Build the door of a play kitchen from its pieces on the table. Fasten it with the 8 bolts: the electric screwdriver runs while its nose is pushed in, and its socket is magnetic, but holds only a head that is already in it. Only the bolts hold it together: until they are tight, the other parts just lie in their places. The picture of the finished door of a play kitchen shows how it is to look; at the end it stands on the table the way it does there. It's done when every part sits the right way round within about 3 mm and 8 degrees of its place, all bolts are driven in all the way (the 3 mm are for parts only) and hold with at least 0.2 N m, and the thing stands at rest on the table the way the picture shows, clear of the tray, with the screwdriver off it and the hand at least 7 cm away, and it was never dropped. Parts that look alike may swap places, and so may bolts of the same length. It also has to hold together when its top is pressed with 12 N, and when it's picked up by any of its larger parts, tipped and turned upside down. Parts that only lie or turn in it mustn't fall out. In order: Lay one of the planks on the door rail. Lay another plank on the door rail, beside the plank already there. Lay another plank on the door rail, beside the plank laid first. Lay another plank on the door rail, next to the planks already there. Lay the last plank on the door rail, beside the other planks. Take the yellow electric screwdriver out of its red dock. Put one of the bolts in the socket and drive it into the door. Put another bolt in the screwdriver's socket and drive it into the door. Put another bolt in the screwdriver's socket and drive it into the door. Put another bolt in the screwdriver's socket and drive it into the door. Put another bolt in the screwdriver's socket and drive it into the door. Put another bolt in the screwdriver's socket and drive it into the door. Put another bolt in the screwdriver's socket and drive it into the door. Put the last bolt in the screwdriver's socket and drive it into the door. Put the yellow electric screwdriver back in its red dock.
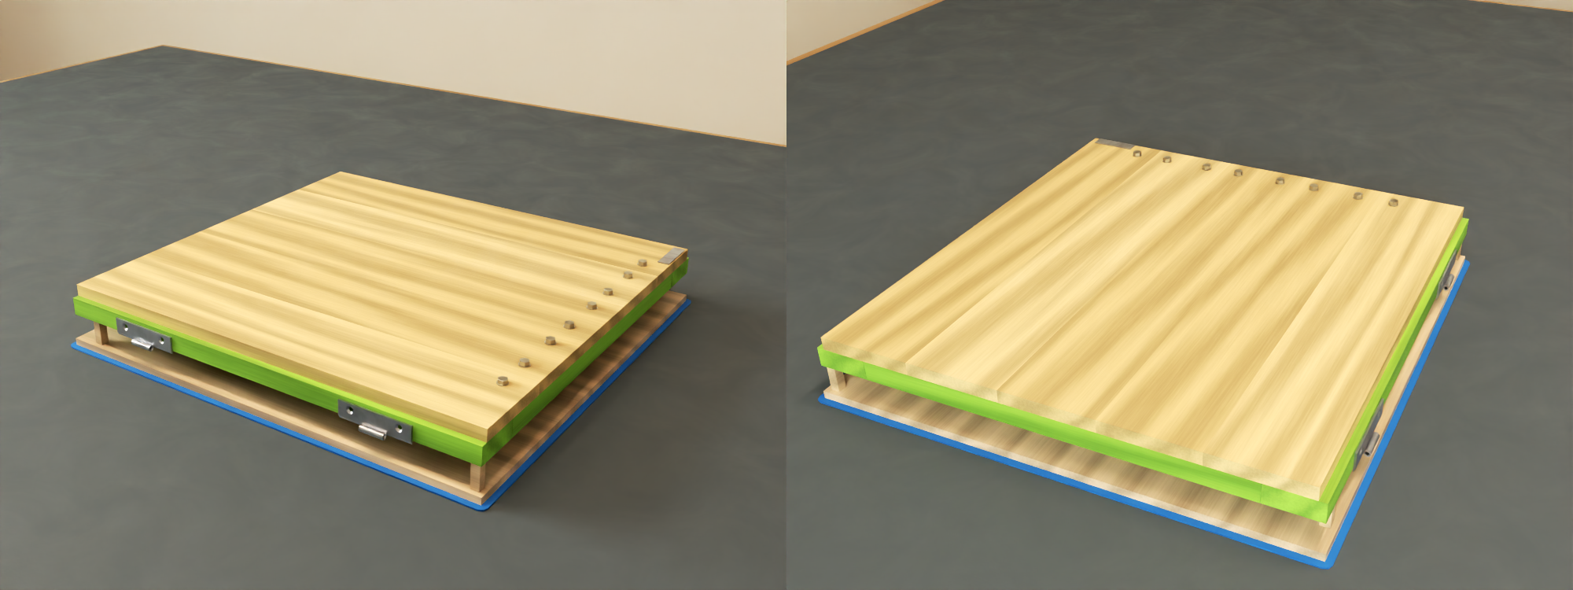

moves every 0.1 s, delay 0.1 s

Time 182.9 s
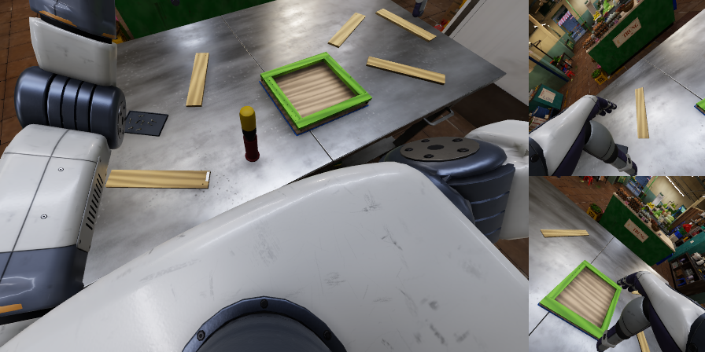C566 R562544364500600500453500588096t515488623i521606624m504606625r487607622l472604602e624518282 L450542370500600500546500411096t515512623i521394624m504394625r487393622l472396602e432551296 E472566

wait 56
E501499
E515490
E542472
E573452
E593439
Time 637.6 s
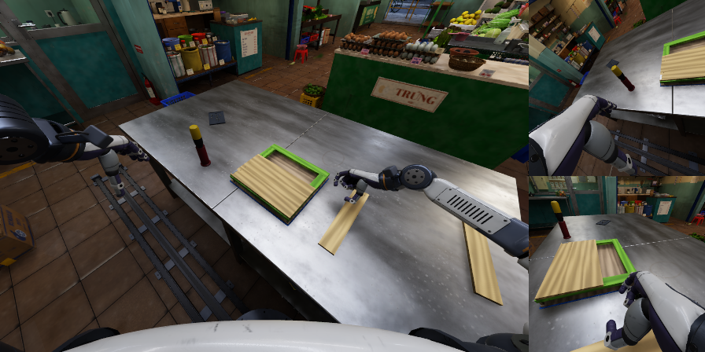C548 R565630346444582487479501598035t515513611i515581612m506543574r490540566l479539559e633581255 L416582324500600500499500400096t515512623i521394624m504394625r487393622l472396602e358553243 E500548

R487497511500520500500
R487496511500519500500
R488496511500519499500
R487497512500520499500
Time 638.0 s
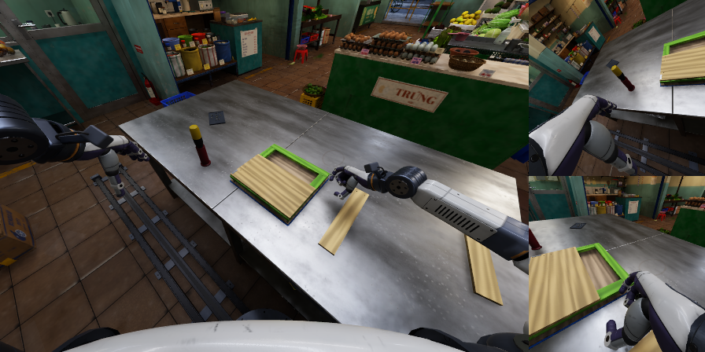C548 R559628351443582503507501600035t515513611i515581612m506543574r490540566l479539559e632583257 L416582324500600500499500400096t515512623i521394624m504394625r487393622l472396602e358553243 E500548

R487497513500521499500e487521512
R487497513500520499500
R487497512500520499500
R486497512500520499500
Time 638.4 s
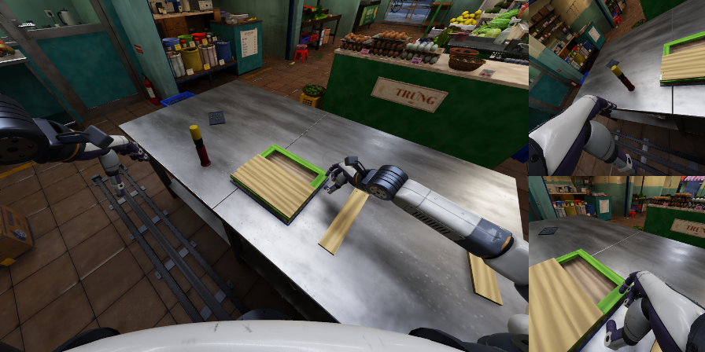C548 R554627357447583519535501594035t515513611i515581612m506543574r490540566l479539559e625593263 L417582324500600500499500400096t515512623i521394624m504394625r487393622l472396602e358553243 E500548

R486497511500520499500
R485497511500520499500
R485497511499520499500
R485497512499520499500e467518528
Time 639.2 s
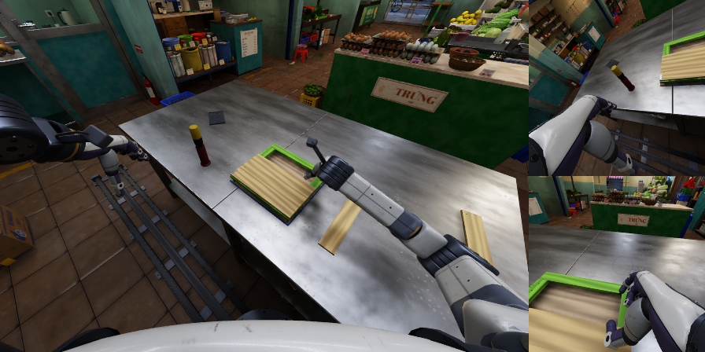C548 R543624368467584543580501559035t515513611i515581612m506543574r490540566l479539560e598609283 L416582324499600500499500400096t515512623i521394624m504394625r487393622l472396602e358553243 E500548

R488498510500515499500
R491498507500511499500
hold
hold
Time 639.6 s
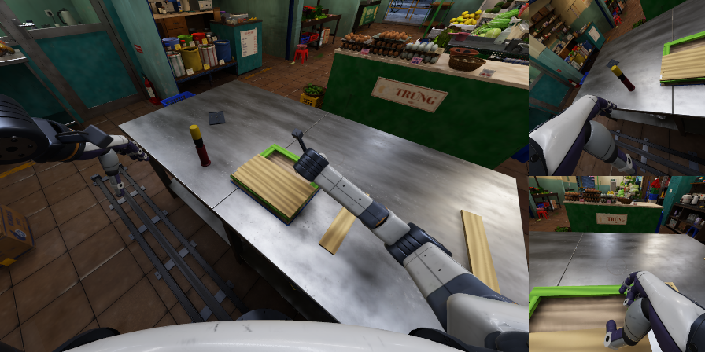C548 R539623372477585548590500543035t515513611i515581612m506543574r490540566l479539560e588610289 L417582324500600500499500400096t515512623i521394624m504394625r487393622l472396602e358553243 E500548

hold
R500501500
hold
hold
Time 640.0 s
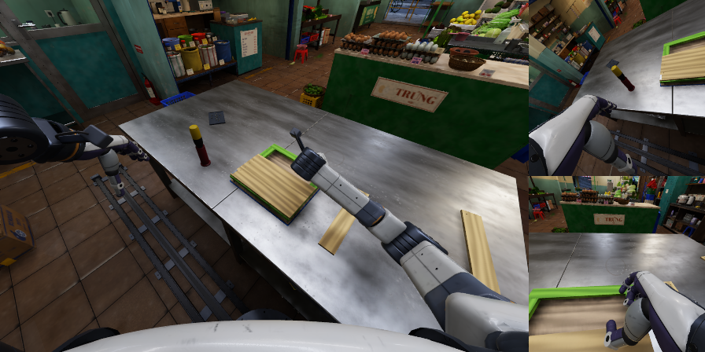C548 R539623372477585548590500543035t515513611i515581612m506543574r490540566l479539560e588610289 L417582324500600500499500400096t515512623i521394624m504394625r487393622l472396602e358553243 E500548

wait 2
B500500499
B503503494
B506507486
B510512477
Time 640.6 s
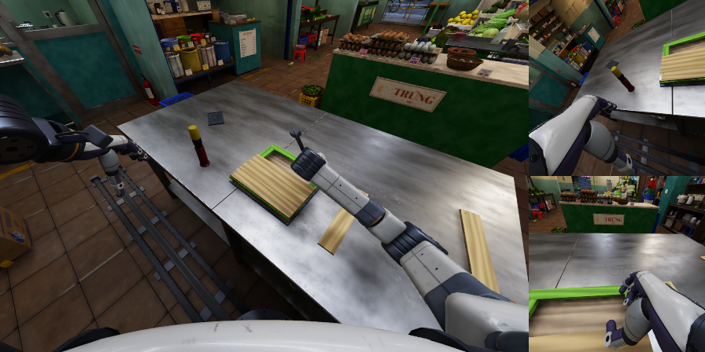C548 R539623372477584548590500543035t515513611i515581612m506543574r490540566l479539560e588610289 L416582324499600500499500400096t515512623i521394624m504394625r487393622l472396602e357553244 E500548

B514517468
B517522460
B520527452
B522532444
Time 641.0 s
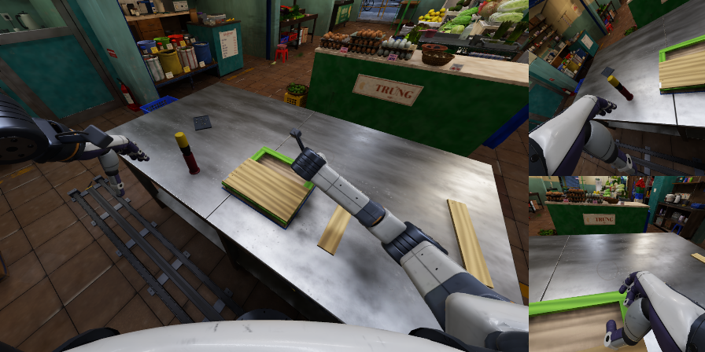C548 R539623372477584548590500543035t515513611i515581612m506543574r490540566l479539560e588610289 L416582324499600500499500400096t515512623i521394624m504394625r487393622l472396602e358553244 E500548

B524537438
B525542432
B525548427
B524553423
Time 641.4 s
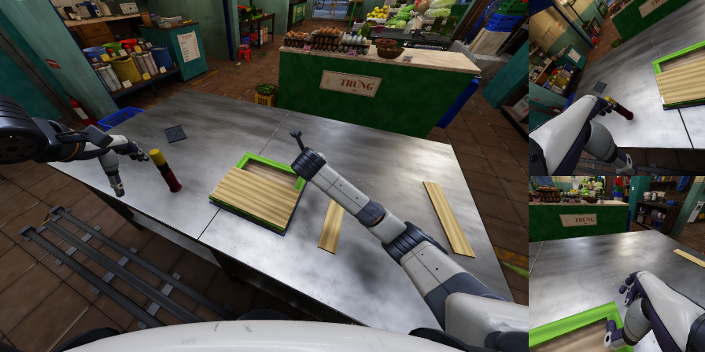C548 R539623372477585548590500543035t515513611i515581612m506543574r490540566l479539560e588610289 L416582324499600500499500400096t515512623i521394624m504394625r487393622l472396602e358553243 E500548

B522557420
B519559419
B516561418
B512563418
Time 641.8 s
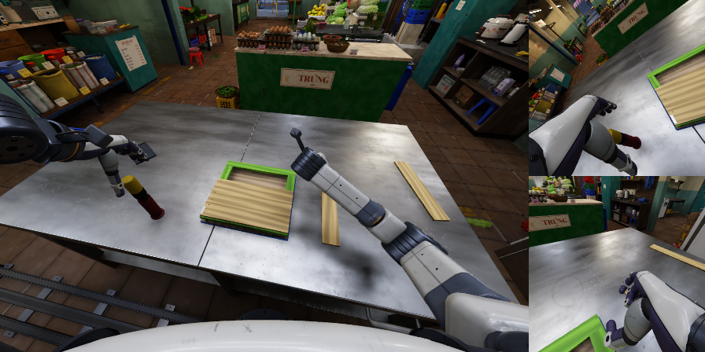C548 R539623372477585548590500543035t515513611i515581612m506543574r490540566l479539560e588610289 L416582324500600500499500400096t515512623i521394624m504394625r487393622l472396602e358553243 E500548

B508563418
B504561419
B500559421
B497555426
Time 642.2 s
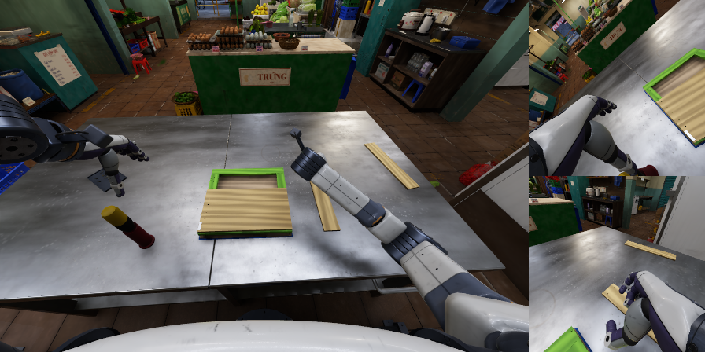C548 R539623372477585548590500543035t515513611i515581612m506543574r490540566l479539560e589610289 L417582324500600500499500400096t515512623i521394624m504394625r487393622l472396602e358553243 E500548

B494550432
B492545436
B492540442
B491534450
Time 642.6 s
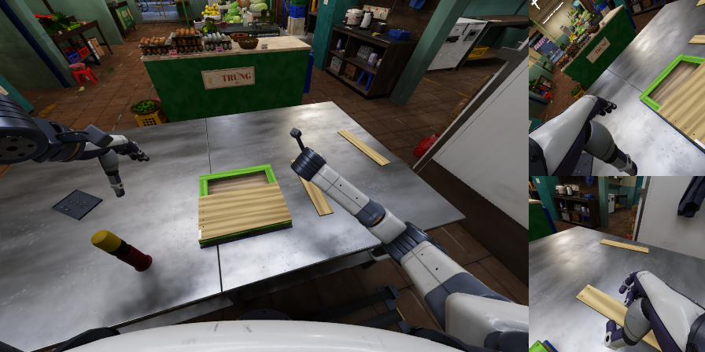C548 R539623372477584548590500543035t515513611i515581612m506543574r490540566l479539560e589610289 L417582324500600500499500400096t515512623i521394624m504394625r487393622l472396602e358553244 E500548

B491527457
B492521465
B493516474
B496511483
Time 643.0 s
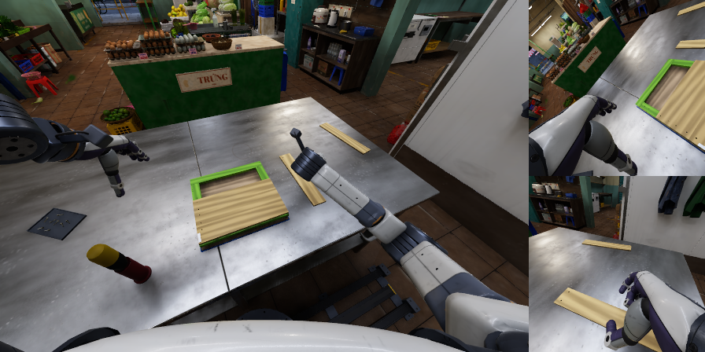C548 R539623372477584548590500543035t515513611i515581612m506543574r490540566l479539560e588610289 L416582324500600500499500400096t515512623i521394624m504394625r487393622l472396602e358553244 E500548

B498505492
hold
hold
hold
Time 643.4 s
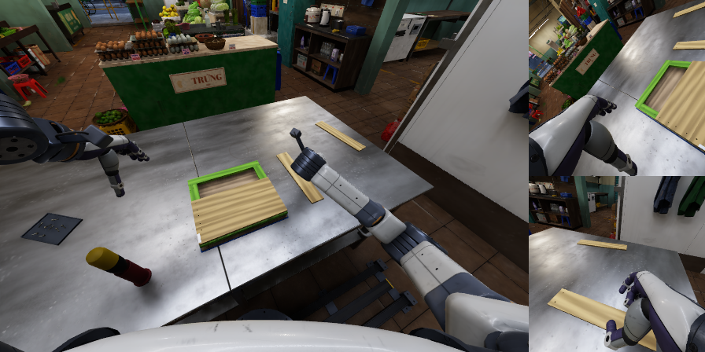C548 R539623372477585548590500543035t515513611i515581612m506543574r490540566l479539560e588610289 L416582324500600500499500400096t515512623i521394624m504394625r487393622l472396602e358553243 E500548

hold
hold
hold
hold
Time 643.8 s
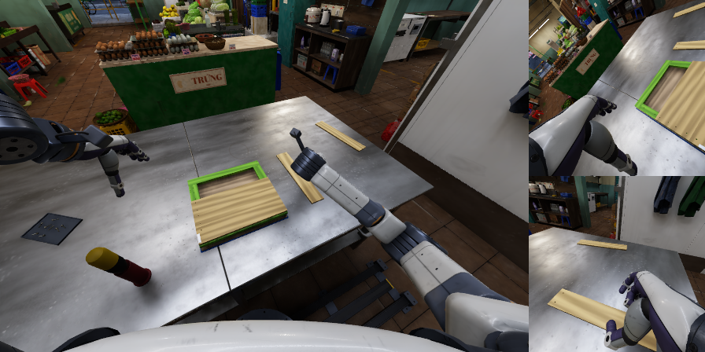C548 R539623372477585548590500543035t515513611i515581612m506543574r490540566l479539560e588610289 L417582324500600500499500400096t515512623i521394624m504394625r487393622l472396602e358553243 E500548

hold
hold
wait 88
R500501500
R499511503
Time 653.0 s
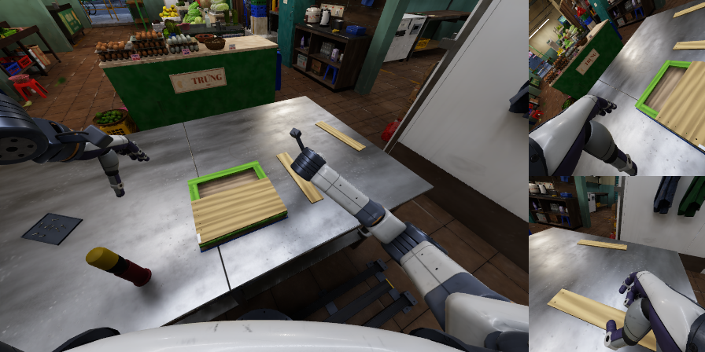C548 R539623372477585548590500543035t515513611i515581612m506543574r490540566l479539560e588610289 L416582324500600500499500400096t515512623i521394624m504394625r487393622l472396602e358553243 E500548

R498523507
R497532513500501500500
R496534517500502500500
R497532513e492505499
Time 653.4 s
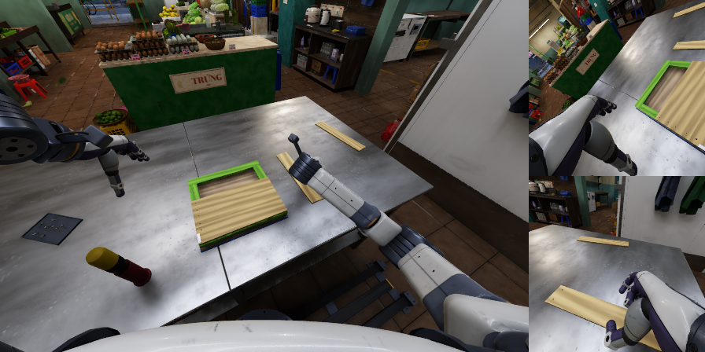C548 R538633376477585548591500542035t515513611i515581612m506543574r490540566l479539560e585613288 L416582324500600500499500400096t515512623i521394624m504394625r487393622l472396602e358553243 E500548

R499525505
R501514500
R501505499
hold
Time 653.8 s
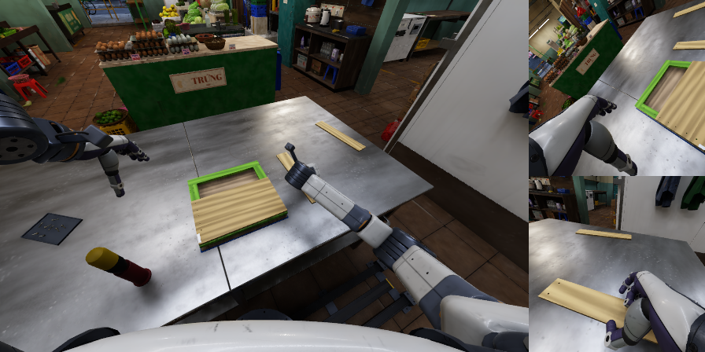C548 R537642378478585548591500541035t515513611i515581612m506543574r490540566l479539560e584614287 L416582324500600500499500400096t515512623i521394624m504394625r487393622l472396602e358553243 E500548

hold
hold
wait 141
R500501500
R500503501
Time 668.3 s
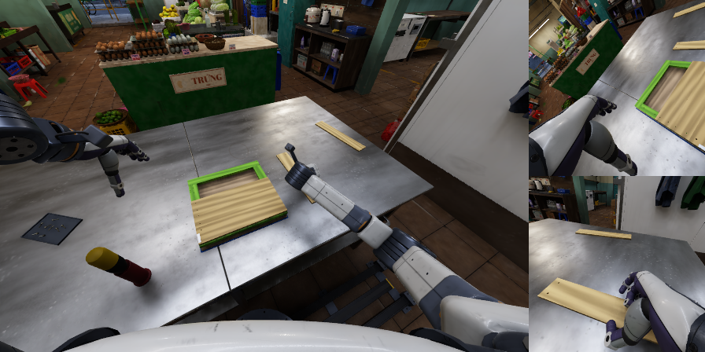C548 R537642378478585548591500541035t515513611i515581612m506543574r490540566l479539560e584614287 L416582324500600500499500400096t515512623i521394624m504394625r487393622l472396602e358553243 E500548

R500505501
R501506500
R501506500
R501506500
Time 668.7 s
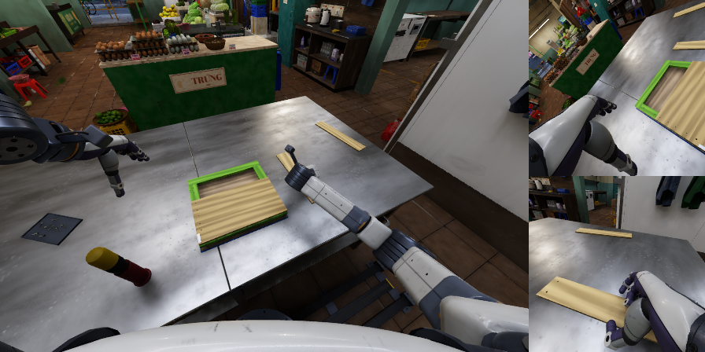C548 R538644379478585548591500541035t515513611i515581612m506543574r490540566l479539560e584615286 L417582324500600500499500400096t515512623i521394624m504394625r487393622l472396602e358553243 E500548

R500506500500500501500
R500506500
R500505501
R500505501
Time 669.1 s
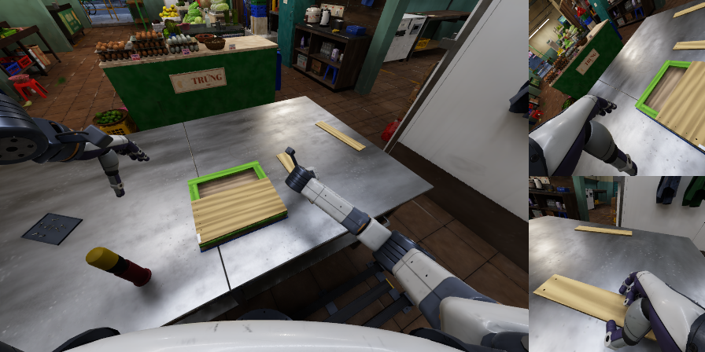C548 R538647379477584548591501541035t515513611i515581612m506543574r490540566l479539560e583616286 L416582324500600500499500400096t515512623i521394624m504394625r487393622l472396602e358553243 E500548

R499506500
R500506500
R500500500
Rt499500500r500500501
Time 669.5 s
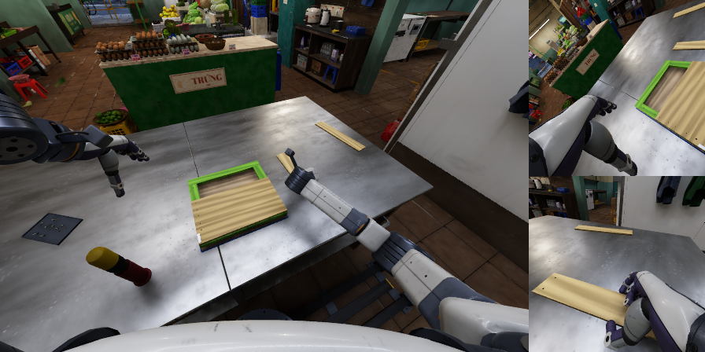C548 R538648379477585548591501541035t516512611i515582612m506543574r490540566l479539560e583616286 L417582324500600500499500400096t515512623i521394624m504394625r487393622l472396602e358553244 E500548

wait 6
Ri500499500
Rt500501500r499500500
Rt500502500i501498500
Rt500507499i501493499m500500498r500500498l500500499
Rt501512498i502488497m500500497r500500497l500500497
Rt501514498i502487497m500500497l501500497
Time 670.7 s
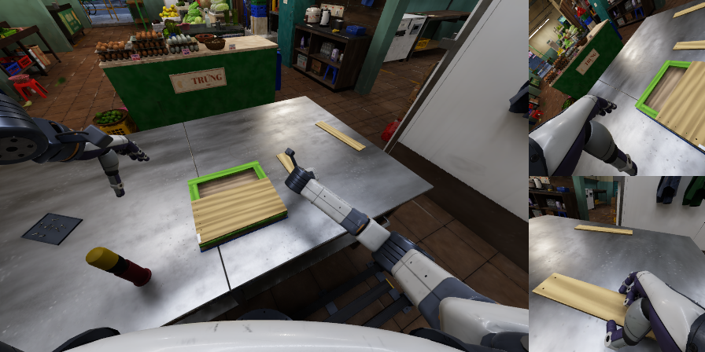C548 R538648379477584548591501541033t515514611i516580612m506543573r490540565l479539559e583616285 L417582324500600500499500400096t515512623i521394624m504394625r487393622l472396602e358553243 E500548

Rt500509499i501492498m500500497r500500497
R500501500m500500497r500500497l501501498
Rt500510498i501491498m500500497l500500498
R500500499t500511498i501490498m500500497r500500497l500500498
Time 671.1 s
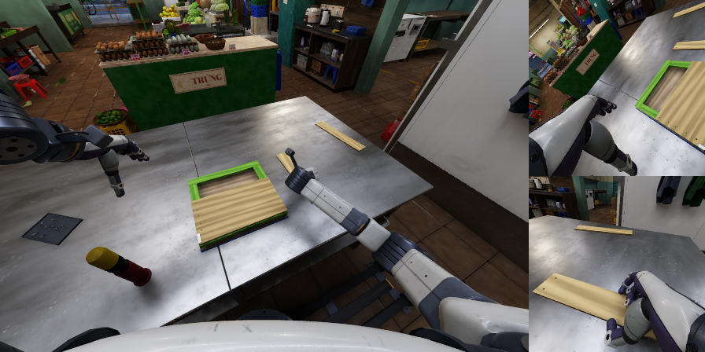C548 R538647379477584549591501541031t516515611i516579611m506543569r490540562l479540556e583616285 L417582324500600500499500400096t515512623i521394624m504394625r487393622l472396602e358553243 E500548

R500499499i501489497m500500497l500500498
Rt500512498m500500497r500501497l500501498
R501498500i501488497m500500497l500501498
Rr500501498l500501498
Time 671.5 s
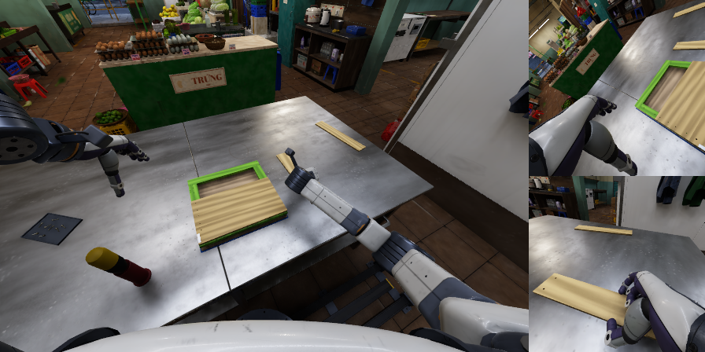C548 R538647378477585548591501541031t515515611i516579611m506543566r490540559l479540553e583616285 L416582324500600500499500400096t515512623i521394624m504394625r487393622l472396602e358553243 E500548

R500498500t501512497m500501498r500501498
Rl500501499
Rm500501499r500501499
Rr500501499
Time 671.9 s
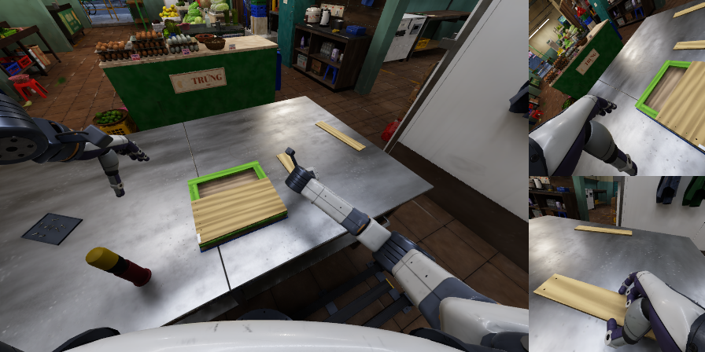C548 R538647378477584548591501541032t515515611i516579611m506545563r490542556l478541551e583616285 L416582324500600500499500400096t515512623i521394624m504394625r487393622l472396602e358553243 E500548

Rr500502499
R500498500502500501500
R501496499504500502500
R501494498505500502500
R501492499505500502500
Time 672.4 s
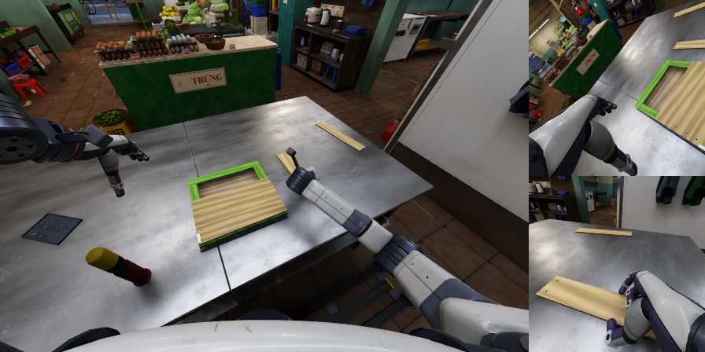C548 R538645378476582552591501541032t515515611i515579612m506545563r490543556l478541551e585616284 L417582324500600500499500400096t515512623i521394624m504394625r487393622l472396602e358553243 E500548

R500489500
R500487500
R499490500
hold
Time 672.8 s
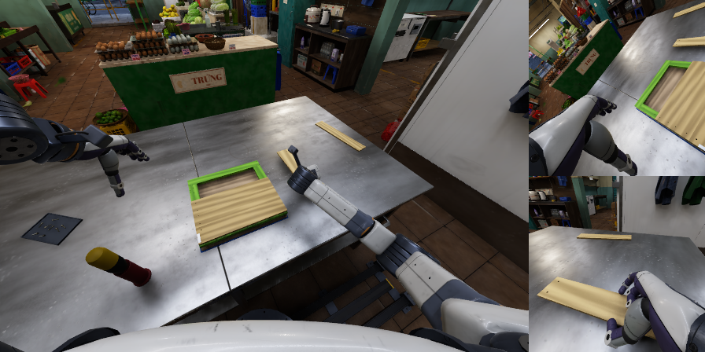C548 R538641378475580554591501541032t515515611i515579612m506545563r490543556l478541551e585616284 L417582324500600500499500400096t515512623i521394624m504394625r487393622l472396602e358553243 E500548

hold
hold
hold
R500500500
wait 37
R500496500
R500484500
R500469500e503491510
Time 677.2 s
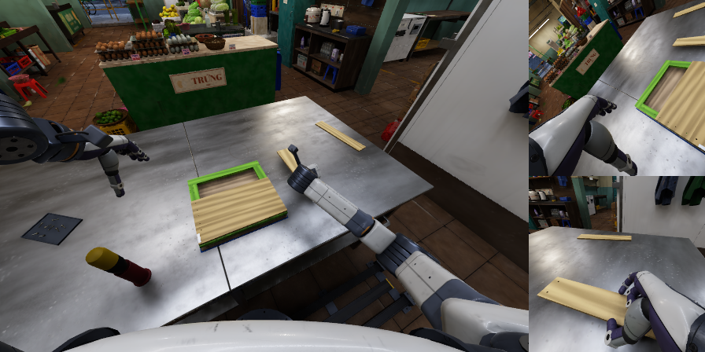C548 R538639378475580554591501541032t515515611i515579612m506545563r490543556l478541551e585616285 L416582324500600500499500400096t515512623i521394624m504394625r487393622l472396602e358553243 E500548

R500456501
R500449501
R498446500e499482518
R495447500500497500500
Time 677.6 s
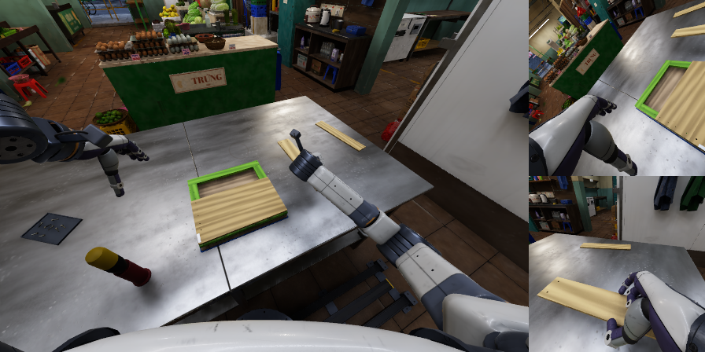C548 R538621378475580554591501541032t515515611i515579612m506545563r490543556l478541551e586609291 L416582324500600500499500400096t515512623i521394624m504394625r487393622l472396602e358553243 E500548

R487452499500492500500
R480460497500487501500
R474471496499483501500e499488510
R473480496499481501500
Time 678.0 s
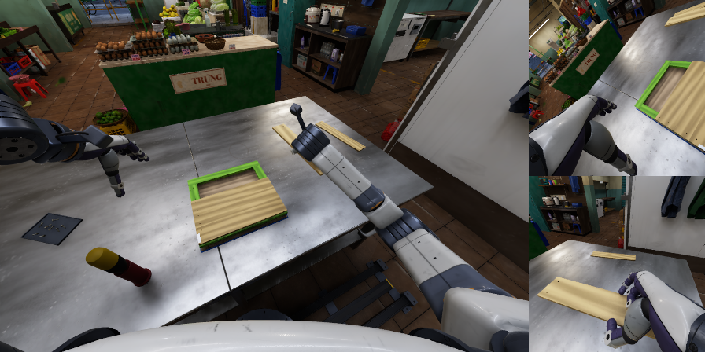C548 R531602377467580550585502553032t515515611i515579612m506545563r490543556l478541551e584603297 L417582324500600500499500400096t515512623i521394624m504394625r487393622l472396602e358553243 E500548

R473484496500481501500
R473485495500481501500
R472485494499481501500
R471485494499480501500
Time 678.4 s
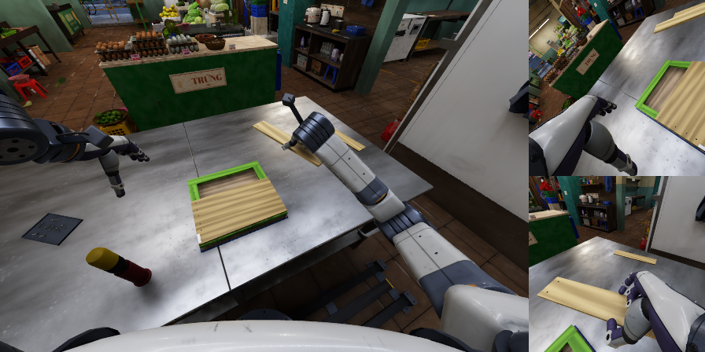C548 R519596375454580538567503574032t515515611i515579612m506545563r490543556l478541551e583601300 L417582324500600500499500400096t515512623i521394624m504394625r487393622l472396602e358553243 E500548

R471486495500480501500e497491508
R471487496500480501500
R472494496499481501500
R472503496499481501500
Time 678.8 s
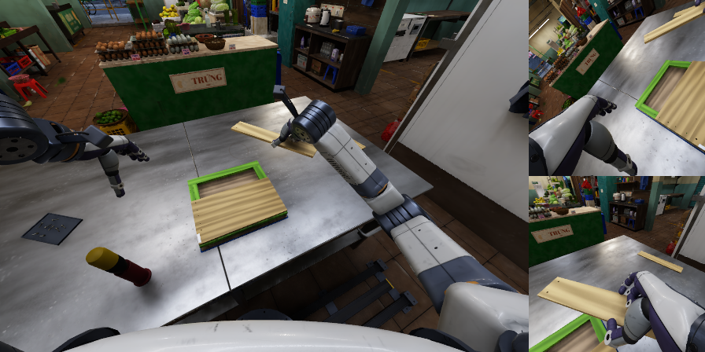C548 R506590372444580523543504590032t515515611i515579612m506545563r490543556l478541551e581598303 L416582324500600500499500400096t515512623i521394624m504394625r487393622l472396602e358553243 E500548

R471514496499481501500
R470522496499481501500
R469527496499481500500
R470530496499481500500
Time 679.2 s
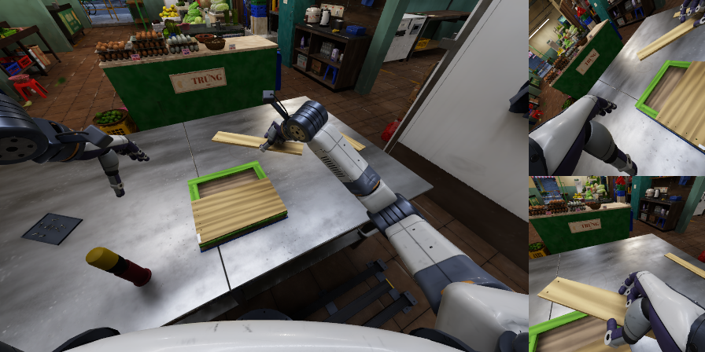C548 R494597370440580505516506598032t515515611i515579612m506545563r490543556l478541551e578600302 L416582324500600500499500400096t515512623i521394624m504394625r487393622l472396602e358553243 E500548

R470531497499481501500
R471532497499481501500
R470532496500481500500
R470532496500481500500
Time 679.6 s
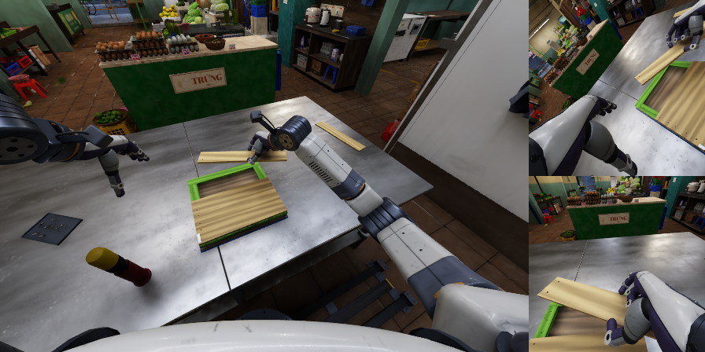C548 R482608368440580489492507599032t515515611i515579612m506545563r490543556l478541551e574603302 L416582324500600500499500400096t515512623i521394624m504394625r487393622l472396602e358553243 E500548

R471532496499482500500
R474532497499483500500
R481532498499488501500
R488532499500493501500e491505498
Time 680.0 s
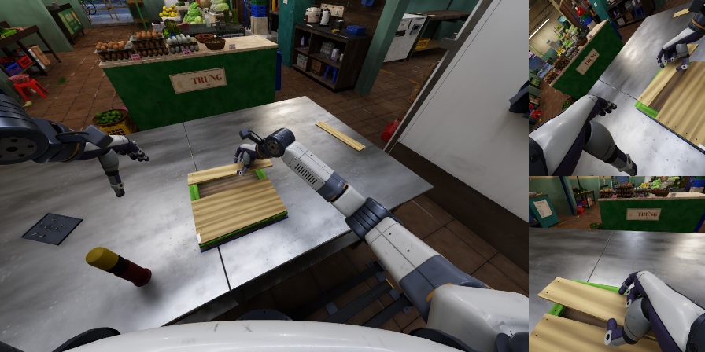C548 R470623365446580472464509593032t515515611i515579612m506545563r490543556l478541551e564604302 L417582324500600500499500400096t515512623i521394624m504394625r487393622l472396602e358553243 E500548

R495529499500497500500
R499522500
R501513500
hold
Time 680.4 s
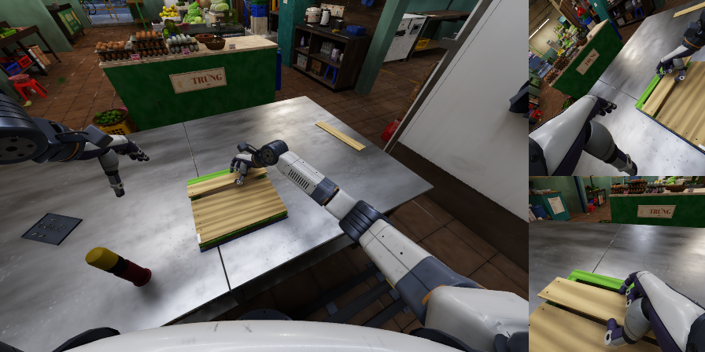C548 R467634365448579469460509591032t515515611i515579612m506545563r490543556l478541551e563606301 L416582324500600500499500400096t515512623i521394624m504394625r487393622l472396602e358553243 E500548

R500500500
hold
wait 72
R500501500
R500502499500500499500
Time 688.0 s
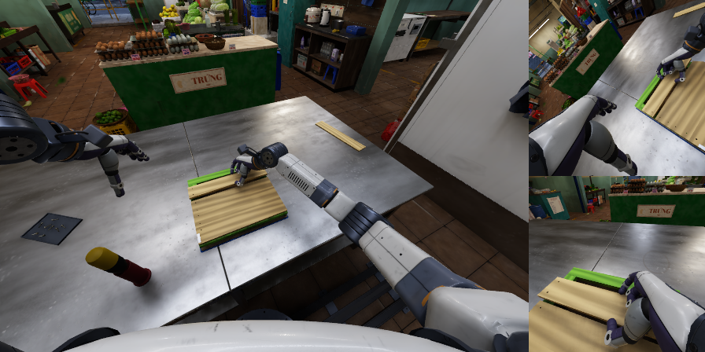C548 R467635365447579469460509591032t515515611i515579612m506545563r490543556l478541551e563607301 L416582324500600500499500400096t515512623i521394624m504394625r487393622l472396602e358553243 E500548

R500503499501500497500
R500503500502499496500
R500502500502499496500
R499502500
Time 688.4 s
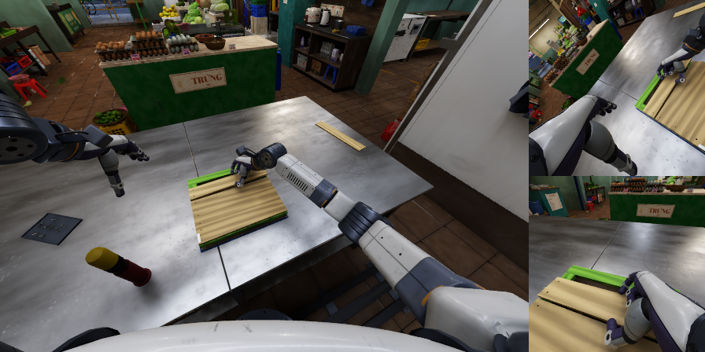C548 R468636365450582470460509591032t516515611i515579612m506545563r490543556l478541551e562606301 L416582324500600500499500400096t515512623i521394624m504394625r487393622l472396602e358553243 E500548

R499503499
R500504500
R501504500
R501503500
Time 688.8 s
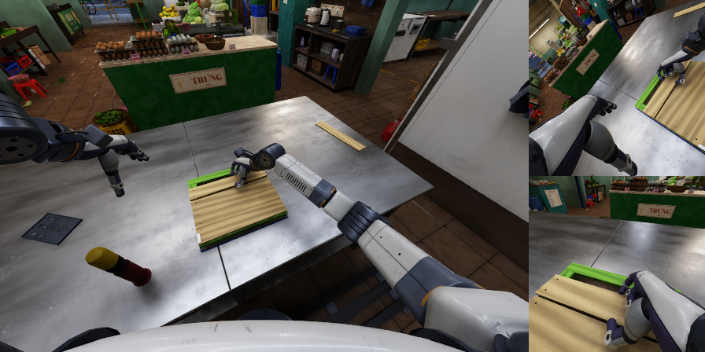C548 R468637365452583471460509591032t516515611i515579612m506545563r490543556l478541551e562606301 L417582324500600500499500400096t515512623i521394624m504394625r487393622l472396602e358553243 E500548

hold
R500500500
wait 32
Rt500512497
hold
hold
hold
